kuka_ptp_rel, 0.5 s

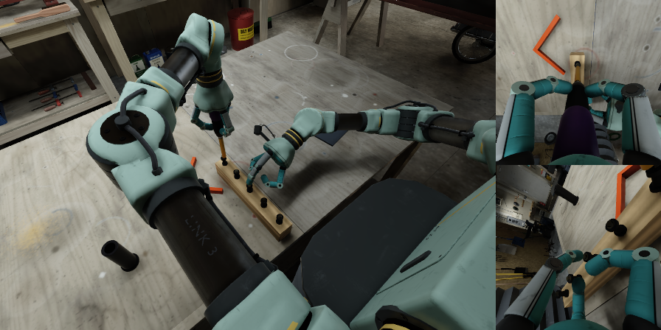R joints 48 35 -64 98 -84 51 -73, 466 24 102, -1 93 -37, 0 -37 -93, 10, tips 0 0 147, 17 10 109, -16 10 108. L joints 96 8 -92 63 -121 112 -42, 595 29 210, 1 0 -100, 50 -87 1, 24, tips 0 19 131, 20 -7 133, -16 -11 133. Torso joints 332. Base. Camera 151 245 661, 51 -35 -78, -61 -79 -5

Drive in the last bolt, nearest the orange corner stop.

R: PTP_REL {A1 0.00, A2 0.02, A3 0.00, A4 0.05, A5 -0.02, A6 -0.02, A7 0.04}
R: GRIP(9.9)
L: PTP_REL {A1 0.56, A2 -0.10, A3 0.01, A4 -0.12, A5 0.21, A6 0.47, A7 -0.25}
L: GRIP(9.1)
